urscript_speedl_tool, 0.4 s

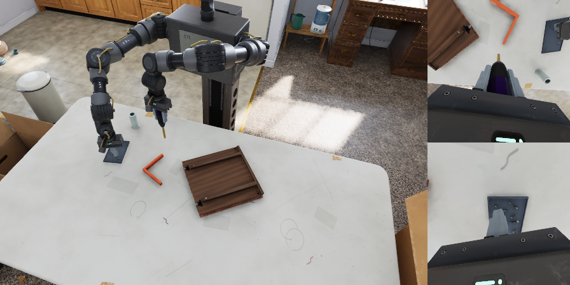R -488 1119 872, 0 100 0, -99 0 -13, 0. L -232 897 904, 0 100 0, -89 1 45, 34. Base. Camera 1166, 1 76 65, 100 -1 0

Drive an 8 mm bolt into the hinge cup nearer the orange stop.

speedl(in_tool([0.001, -0.002, 0.011, 0.00, 0.00, 0.00]), a=5) # right
rq_move(254) # right
speedl(in_tool([0.028, -0.132, 0.057, 0.00, 0.00, 0.00]), a=5) # left
rq_move(254) # left
set_base([0.000, 0.000, 0.000])
